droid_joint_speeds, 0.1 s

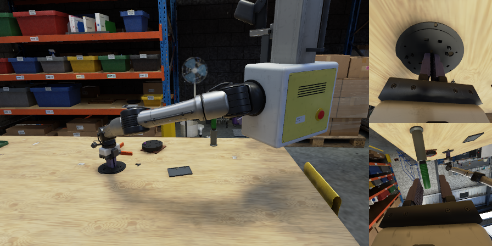R joints 88 66 -120 126 -134 1 -157, 433 -170 166, 38 82 -43, -91 42 0, 38. L joints 71 52 -96 49 95 -67 -158, 575 564 21, 0 0 -100, 44 -90 0, 7. Torso joints 307. Base. Camera -554 770 583, 83 -47 -31, -50 -86 -3

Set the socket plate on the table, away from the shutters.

[-0.01, 0.00, 0.01, 0.00, 0.00, 0.00, 0.00, 0.60, 0.03, 0.03, 0.00, 0.05, -0.02, -0.03, 0.02, 1.00, 0.000, 0.000, 0.000, 0.00]
